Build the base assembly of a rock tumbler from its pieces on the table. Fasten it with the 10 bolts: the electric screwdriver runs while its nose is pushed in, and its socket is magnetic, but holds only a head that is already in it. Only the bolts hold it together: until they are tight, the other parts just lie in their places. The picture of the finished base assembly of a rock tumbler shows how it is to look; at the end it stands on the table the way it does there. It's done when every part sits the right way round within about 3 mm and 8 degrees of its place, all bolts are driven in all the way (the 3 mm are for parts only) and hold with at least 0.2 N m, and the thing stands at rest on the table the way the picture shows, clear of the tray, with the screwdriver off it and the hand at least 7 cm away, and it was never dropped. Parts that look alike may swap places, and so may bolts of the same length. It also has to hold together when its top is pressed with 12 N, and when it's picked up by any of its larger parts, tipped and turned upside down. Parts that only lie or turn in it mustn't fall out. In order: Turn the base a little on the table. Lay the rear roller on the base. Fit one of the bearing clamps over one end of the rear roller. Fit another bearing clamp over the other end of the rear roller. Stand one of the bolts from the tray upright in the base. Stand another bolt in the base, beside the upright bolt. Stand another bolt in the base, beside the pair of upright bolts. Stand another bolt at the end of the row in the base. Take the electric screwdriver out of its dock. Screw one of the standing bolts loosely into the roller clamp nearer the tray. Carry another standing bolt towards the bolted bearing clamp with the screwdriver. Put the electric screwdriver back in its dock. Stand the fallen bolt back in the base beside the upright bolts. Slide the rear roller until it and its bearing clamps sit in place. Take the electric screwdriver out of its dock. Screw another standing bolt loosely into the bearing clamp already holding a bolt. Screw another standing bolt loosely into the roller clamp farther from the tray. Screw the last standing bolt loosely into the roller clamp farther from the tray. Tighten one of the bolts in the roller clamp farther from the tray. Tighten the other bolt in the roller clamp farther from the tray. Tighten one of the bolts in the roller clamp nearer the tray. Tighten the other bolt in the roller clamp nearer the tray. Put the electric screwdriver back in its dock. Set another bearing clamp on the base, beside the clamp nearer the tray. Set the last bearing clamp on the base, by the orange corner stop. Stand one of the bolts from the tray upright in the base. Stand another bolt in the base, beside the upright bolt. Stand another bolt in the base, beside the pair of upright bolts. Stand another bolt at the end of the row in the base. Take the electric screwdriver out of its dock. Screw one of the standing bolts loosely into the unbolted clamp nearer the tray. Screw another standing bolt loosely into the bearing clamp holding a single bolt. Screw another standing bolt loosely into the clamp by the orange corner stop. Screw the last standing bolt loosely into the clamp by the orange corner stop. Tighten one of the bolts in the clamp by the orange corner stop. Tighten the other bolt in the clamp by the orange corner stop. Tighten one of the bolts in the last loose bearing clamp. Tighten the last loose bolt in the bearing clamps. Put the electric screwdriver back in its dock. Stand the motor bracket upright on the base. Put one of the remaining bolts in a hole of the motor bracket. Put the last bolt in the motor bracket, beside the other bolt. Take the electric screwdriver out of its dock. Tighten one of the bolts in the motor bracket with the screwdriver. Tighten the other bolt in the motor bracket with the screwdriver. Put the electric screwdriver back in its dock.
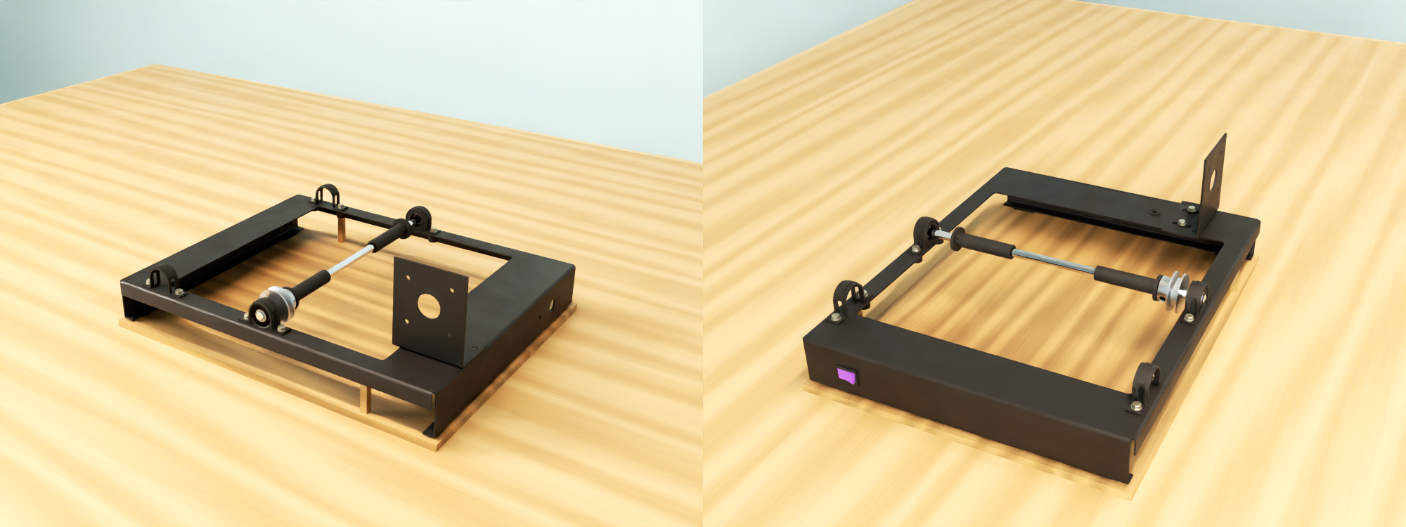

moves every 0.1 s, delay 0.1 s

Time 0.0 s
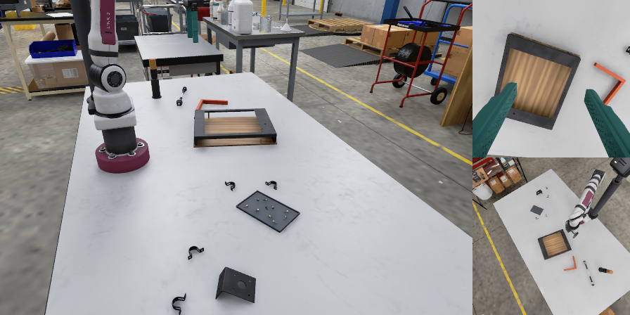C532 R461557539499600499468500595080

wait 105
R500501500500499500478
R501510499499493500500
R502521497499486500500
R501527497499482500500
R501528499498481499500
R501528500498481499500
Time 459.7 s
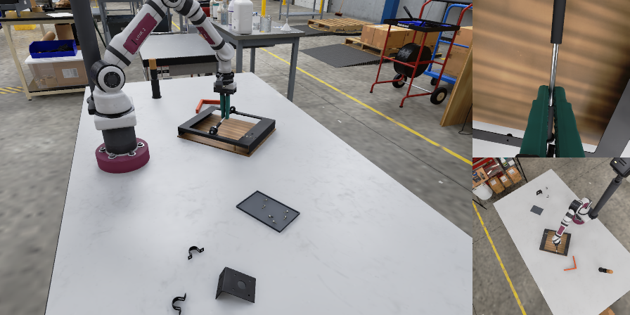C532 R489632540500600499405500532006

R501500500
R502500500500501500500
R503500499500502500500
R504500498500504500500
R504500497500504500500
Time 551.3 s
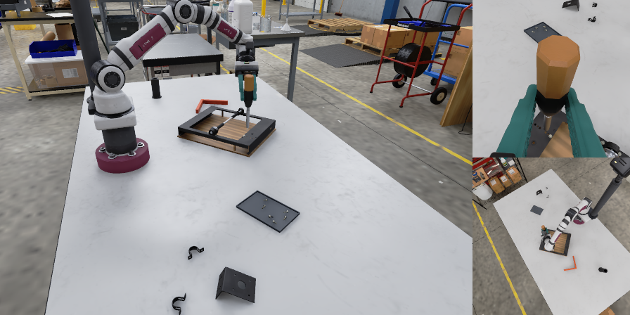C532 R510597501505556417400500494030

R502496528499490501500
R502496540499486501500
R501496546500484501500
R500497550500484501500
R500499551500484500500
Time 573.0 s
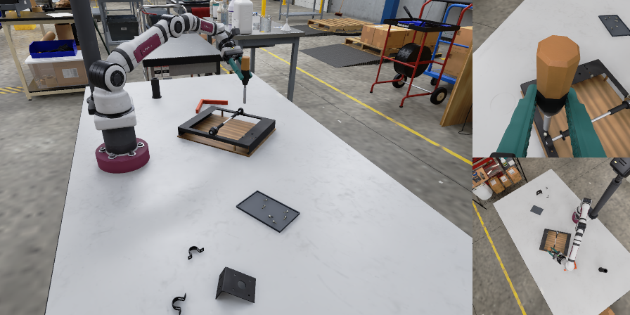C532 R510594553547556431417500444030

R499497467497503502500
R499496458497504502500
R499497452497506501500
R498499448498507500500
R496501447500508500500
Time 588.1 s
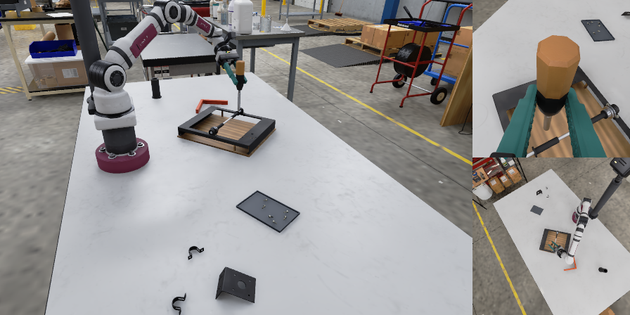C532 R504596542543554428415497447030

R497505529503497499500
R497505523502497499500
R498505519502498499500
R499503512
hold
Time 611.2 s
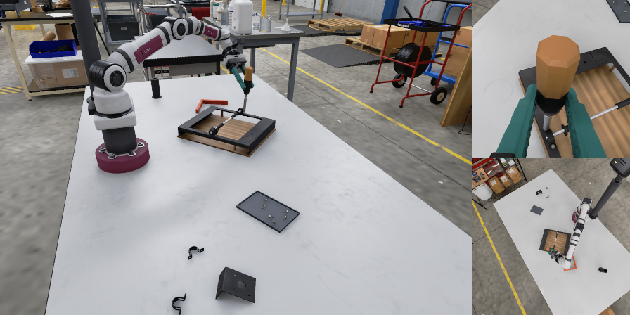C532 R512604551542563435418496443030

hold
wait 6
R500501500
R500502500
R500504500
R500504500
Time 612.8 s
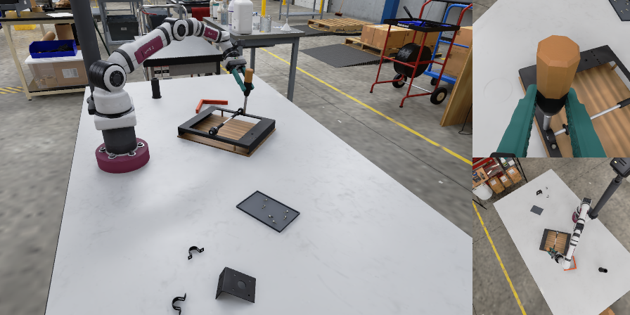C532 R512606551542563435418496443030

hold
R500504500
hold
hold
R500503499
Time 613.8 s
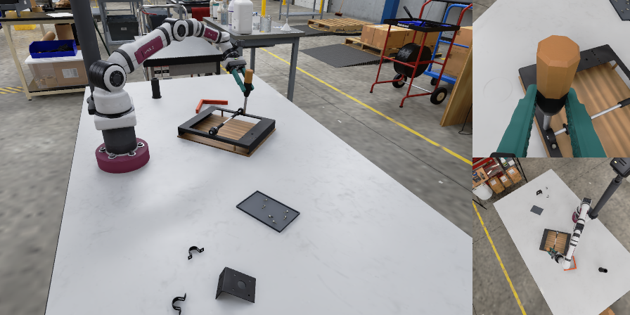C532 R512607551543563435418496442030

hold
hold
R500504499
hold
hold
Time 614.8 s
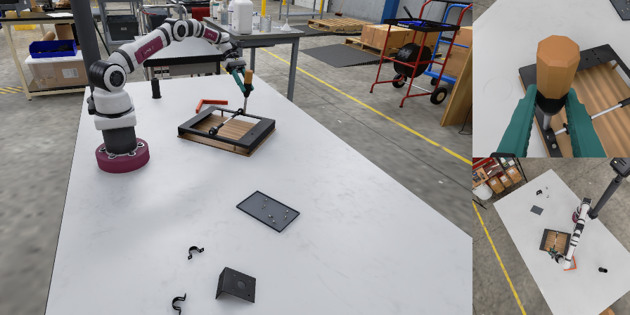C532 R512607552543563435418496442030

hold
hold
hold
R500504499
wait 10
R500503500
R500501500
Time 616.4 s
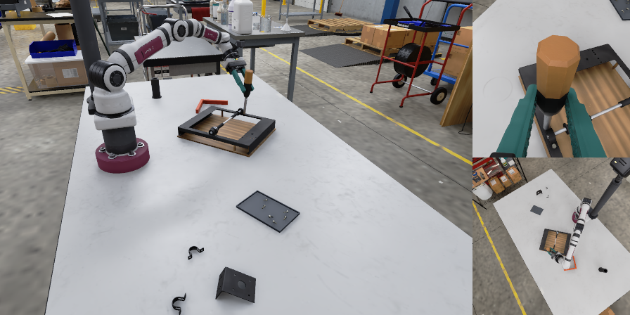C532 R512607552543563435418496442030

R500499500
R500499499
R500500498502500501500
R502501494506500503500
R503503491509500504500
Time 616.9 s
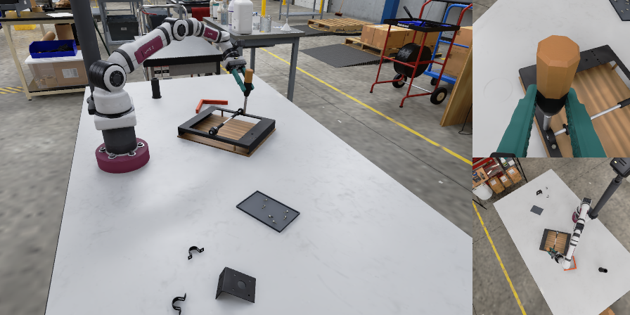C532 R512606551543564436418496442030

R503503489510500504500
R503503490510500504500
R504503490510501505500
R503504490509501504500
R503505491509500504500
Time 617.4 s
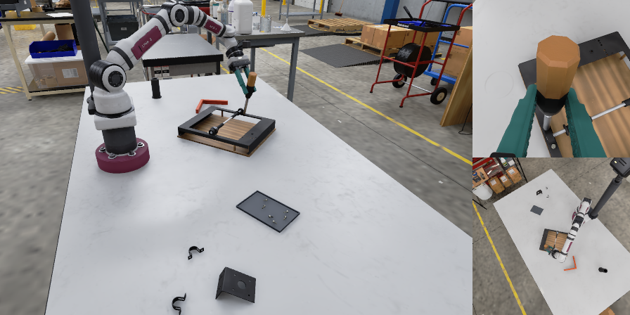C532 R514607546537578449418501442030

R503503492507500503500
R502499494504500502500
R501496496
R500495498
hold
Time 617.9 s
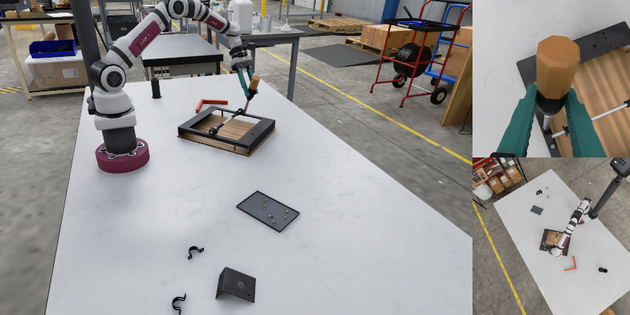C532 R516608543533585459418503442030

hold
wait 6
R500498500
R500493499499500499500
R499487499498500499500
R496482503495499498500
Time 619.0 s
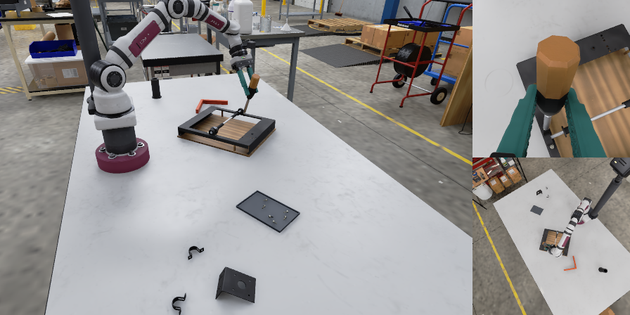C532 R516607543533585458418504442030

R492479508493498496500
R488481512490498493500
R484484515488498492500
R482489517486498491500
R481494518487499490500
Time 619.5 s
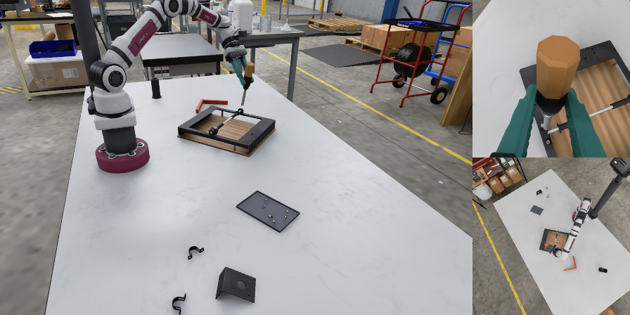C532 R511597547542574448420503439030

R483499518488499490500
R485503517489499491500
R488508514491500492500
R490509511493500493500
R494506506496500496500
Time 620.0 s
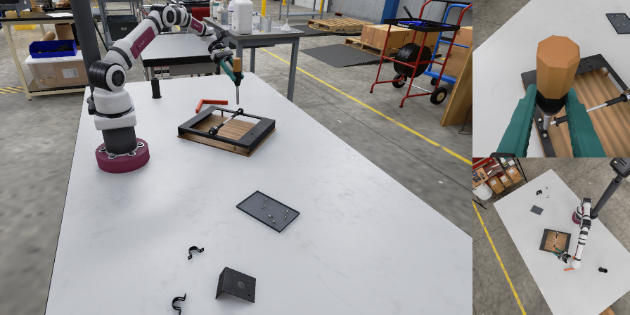C532 R502597556554553435422503438030

hold
hold
hold
R500500500
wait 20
R500502500
R500506501
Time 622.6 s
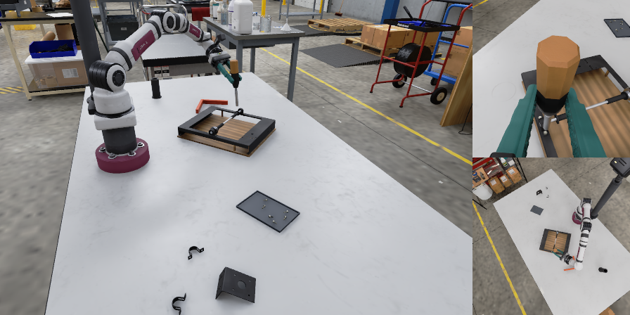C532 R501599557556549433422504437030

R500509501
R500509501
R500507501
R500504501
R500503501
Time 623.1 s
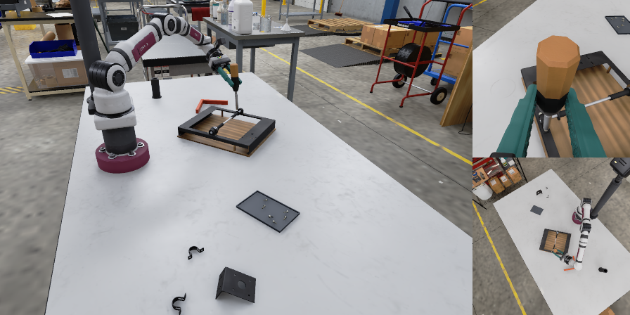C532 R501603558556549433422504437030

hold
hold
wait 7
R500501500
R500503500
R500504500
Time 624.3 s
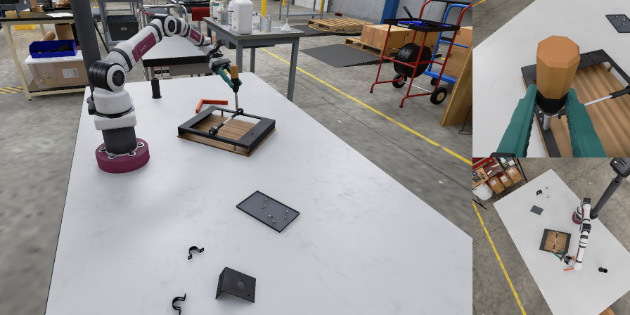C532 R501604558556549433422504437030

R499503500
R500503500
R500504500
hold
hold
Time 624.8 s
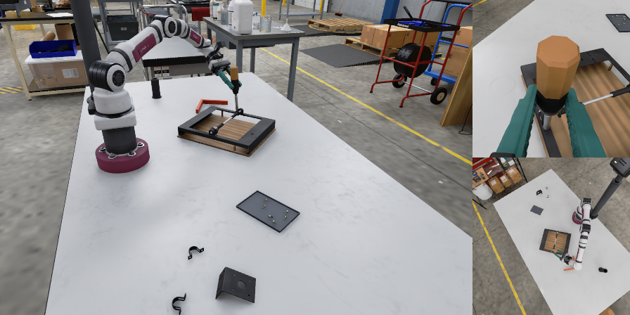C532 R501606558556549433422504437030

hold
R500503500
hold
R500503500
hold
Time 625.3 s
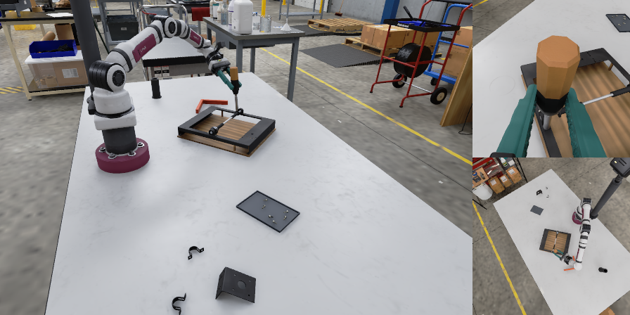C532 R501606558556548433422504437030

R500503500
R500503500
hold
R500503500
hold
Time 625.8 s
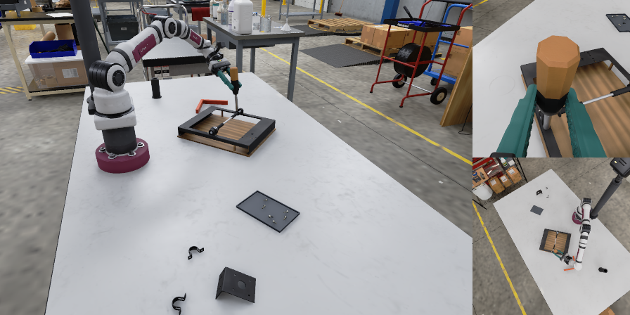C532 R501606558556548433422504437030

R500503500
R500504500
hold
hold
hold
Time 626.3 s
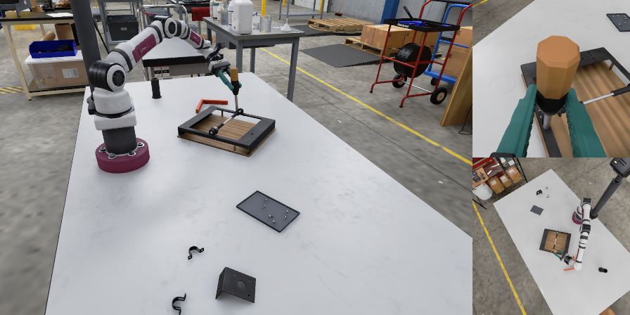C532 R501607558556548433422504437030

hold
hold
hold
R500504500
hold
R500503500
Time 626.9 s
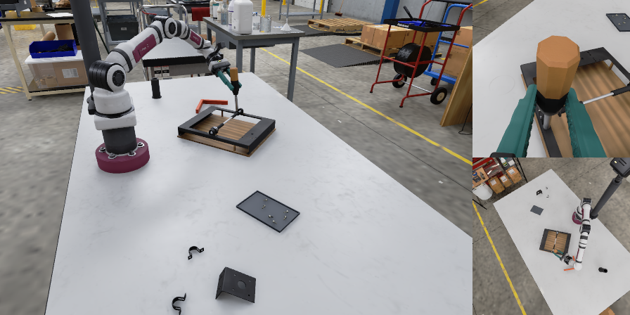C532 R501607558556548433422504437030

hold
hold
hold
R500504500
hold
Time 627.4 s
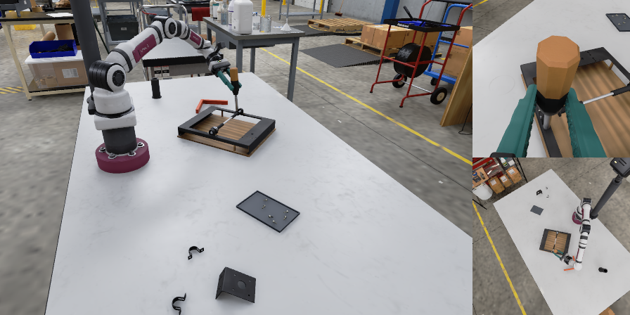C532 R501607558556548433422504437030

hold
hold
hold
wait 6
R500502500
R500499499
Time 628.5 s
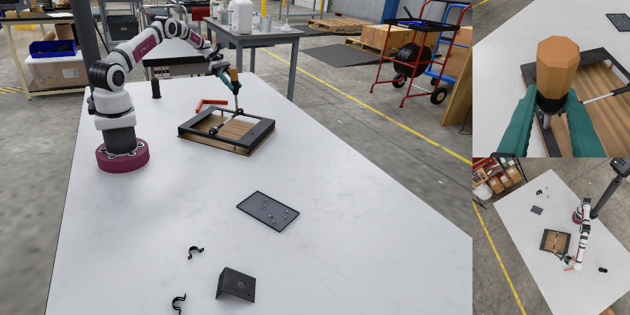C532 R500607558556548433422504437030

R500498500
R500499500
R498500501499500498500
R494500503497500494500
R492501505496500492500
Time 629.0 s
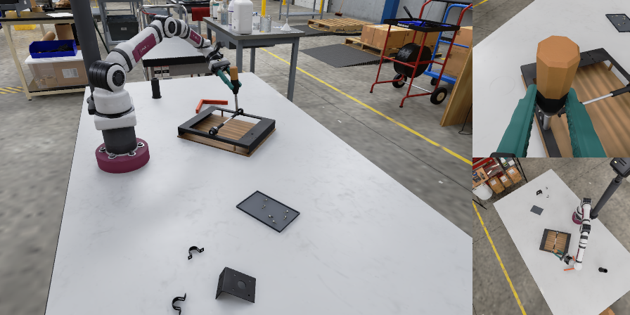C532 R500606558557548433422505437030

R492501505496500492500
R492501504496500492500
R492502504496500492500
R492502505496500492500
R492502505496500492500
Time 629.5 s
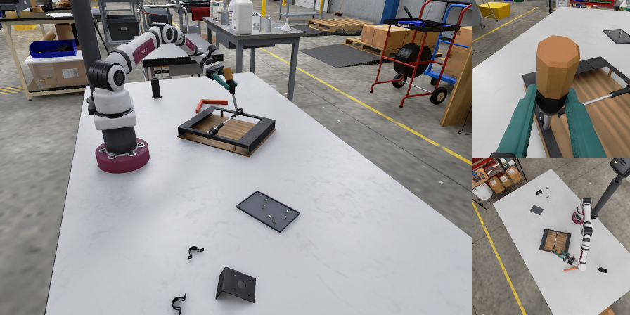C532 R496606560563534430423511437030

R494500503498500495500
R496496502
R498494502
hold
hold
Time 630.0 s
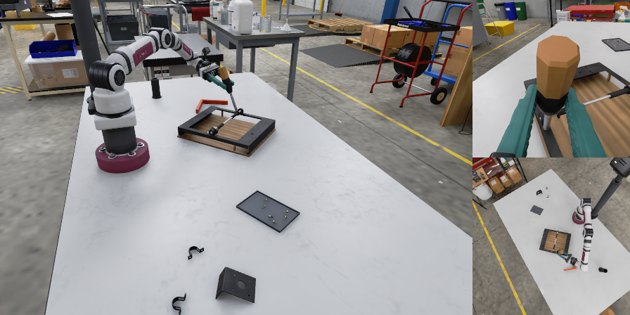C532 R493605562566524429425515436030

hold
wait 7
R498495499
R495489497500501501500
R493486489500503502500
R491486480500505503500
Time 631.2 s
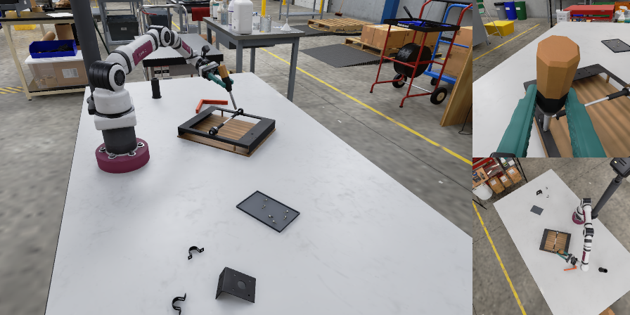C532 R493604562566524429425515436030

R488488470501508505500
R485490463503511506500
R484492458504513506500
R483493455505515505500
R483496456506516504500
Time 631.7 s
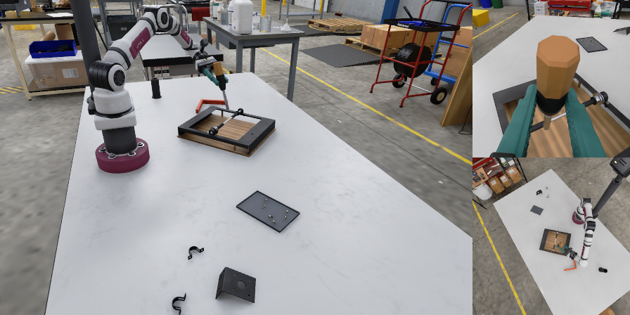C532 R486598545552533421415510448030

R485498459506517503500
R486500462506517503500
R486501465506517502500
R486501468505517501500
R487501470505517501500
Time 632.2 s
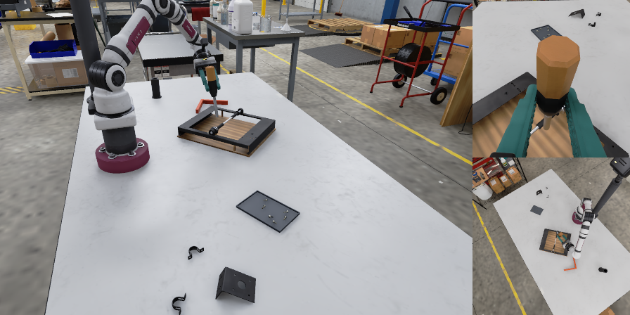C532 R479597526529544415404510473030

R489501473505517501500
R490502476504516500500
R491503478503515500500
R492503480503514500500
R495502488502509500500
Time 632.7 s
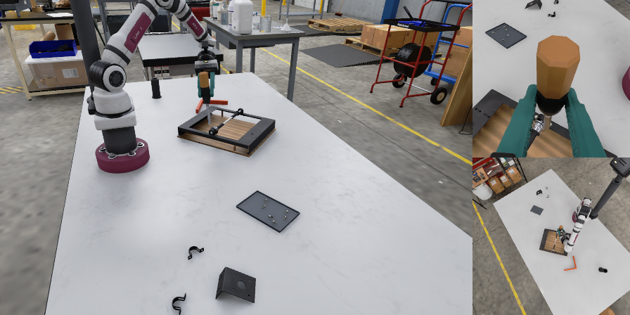C532 R473598510501553415401510505030

hold
hold
R500499500
hold
hold
R500500500
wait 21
R500501500
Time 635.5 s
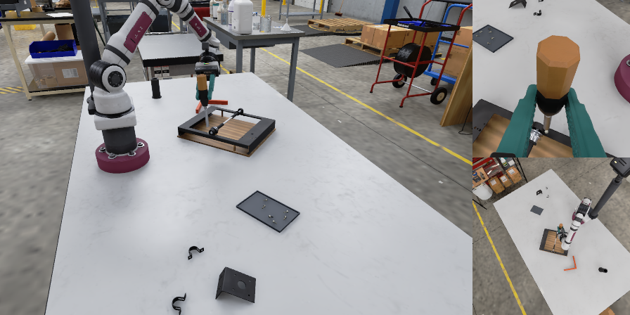C532 R472599507494554416401509513030

R500506500
R501509500
R501509500
R500507500
R500506500
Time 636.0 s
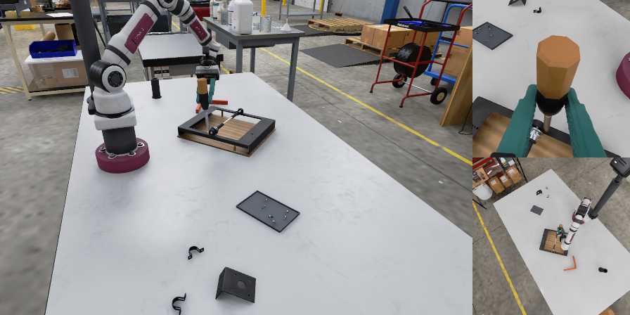C532 R472602507494554416401509513030

R500504500
hold
hold
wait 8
R500501501
R500502501
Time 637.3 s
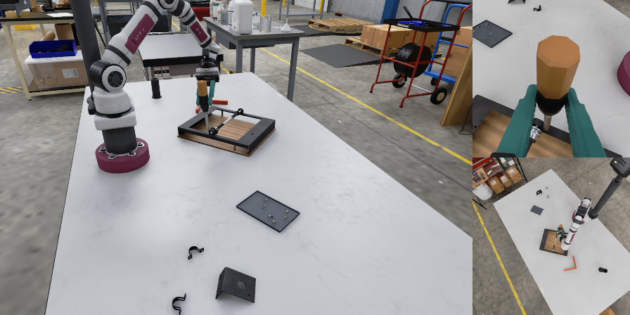C532 R472604507494554416401509513030

R500503500
R500503500
R500503500
R500503500
hold
